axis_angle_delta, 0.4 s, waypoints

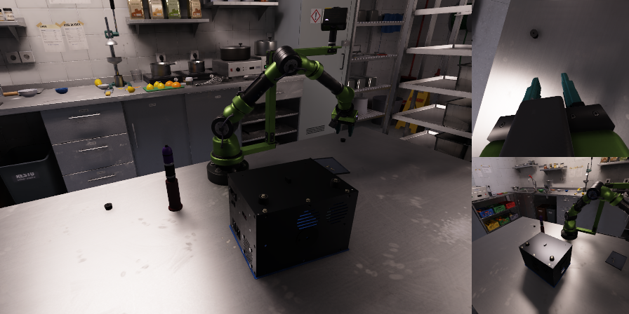R 69 544 112, -28 44 -86, 88 47 -5, 44. Camera 886 -369 524, -83 38 -42, 43 90 -3

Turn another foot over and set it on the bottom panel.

position: -10.3 11.7 -5.7; rotation: 0.96 0.17 0.21 7.9
